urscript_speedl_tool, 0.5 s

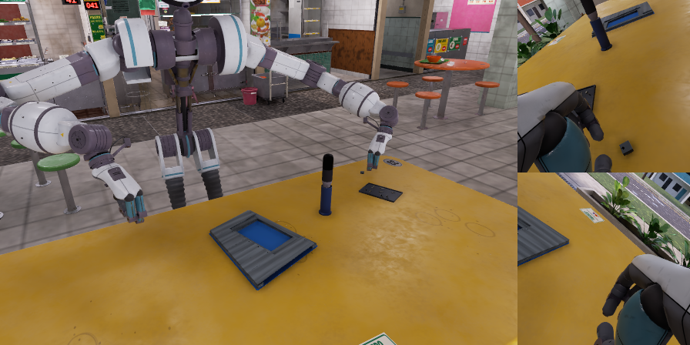R -368 528 852, 0 100 0, 71 0 -70, 2, tips 25 42 133, 27 75 135, 9 54 93. L 490 671 1479, -12 99 3, 37 2 93, 11, tips 24 -36 133, 26 -81 136, 9 -55 93. Base. Camera 1458, -1 42 91, 100 3 0

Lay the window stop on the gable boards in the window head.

speedl(in_tool([0.000, 0.000, 0.000, 0.00, 0.00, 0.00]), a=5) # right
rq_move(251) # right
set_thumb([0.000, 0.000, 0.000]) # right
set_index([0.000, 0.000, 0.000]) # right
set_middle([0.000, 0.000, 0.000]) # right
speedl(in_tool([0.039, -0.006, 0.044, 0.01, 0.00, -0.13]), a=5) # left
rq_move(231) # left
set_thumb([0.000, 0.000, 0.000]) # left
set_index([0.000, 0.000, 0.000]) # left
set_middle([0.000, 0.000, 0.000]) # left
set_base([0.000, 0.000, 0.000])
